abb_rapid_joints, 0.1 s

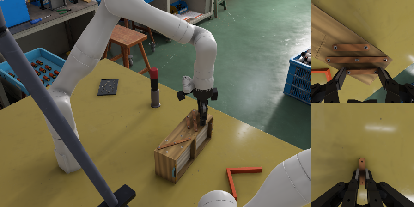R joints -47 49 19 91 -20 44 -11, 336 -773 26, 0 0 -100, 100 8 0, 12. L joints 30 38 -11 85 9 57 5, 483 21 142, 2 0 -100, 74 67 1, 73. Camera -348 -544 945, 57 56 -60, 68 -73 -4
T_ROB_R: MoveAbsJ [-46.9,48.6,18.8,90.8,-20.4,44.0,-11.0], vmax, fine, tool0;
T_ROB_R: g_MoveTo 11.8;
T_ROB_L: MoveAbsJ [29.5,38.1,-11.5,84.9,9.2,57.3,4.7], vmax, fine, tool0;
T_ROB_L: g_MoveTo 73.4;

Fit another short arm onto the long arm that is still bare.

T_ROB_R: g_MoveTo 8.1;
T_ROB_L: MoveAbsJ [29.5,38.4,-11.4,85.1,9.3,56.8,4.7], vmax, fine, tool0;
T_ROB_L: g_MoveTo 67.6;
